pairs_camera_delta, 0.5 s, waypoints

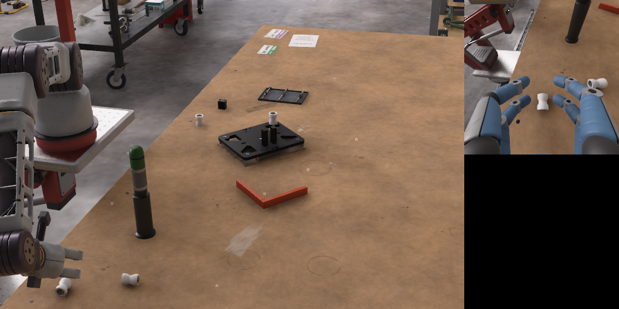R -351 223 1450, 12 22 97, 99 7 -14, 37, tips 18 -26 147, 18 26 147, -18 27 147, -18 -27 147. Base. Camera 928, -4 -88 -46

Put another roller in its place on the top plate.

position x=+1 y=+35 z=+21 rotation rx=+4.7 ry=+1.4 rz=-2.7 thumb thumb_x=+0 thumb_y=+0 thumb_z=+0 index index_x=+0 index_y=+0 index_z=+0 middle middle_x=+0 middle_y=+0 middle_z=+0 ring ring_x=+0 ring_y=+0 ring_z=+0 | base forward=+0 left=+0 turn_left=+0.0
